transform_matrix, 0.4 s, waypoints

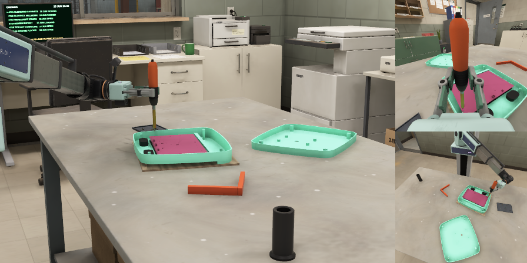R 658 459 174, 76 -66 0, -66 -76 0, 30. Base. Camera 56 -1239 473, 40 89 -23, 91 -41 -1
matrix: -0.004 -0.655 0.755 0.658 -0.001 -0.755 -0.656 0.459 1.000 -0.003 0.002 0.174; gripper: 0.030
base: 0.000 0.000 0.000

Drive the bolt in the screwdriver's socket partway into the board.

matrix: -0.005 -0.655 0.755 0.658 0.000 -0.755 -0.655 0.459 1.000 -0.003 0.003 0.166; gripper: 0.001
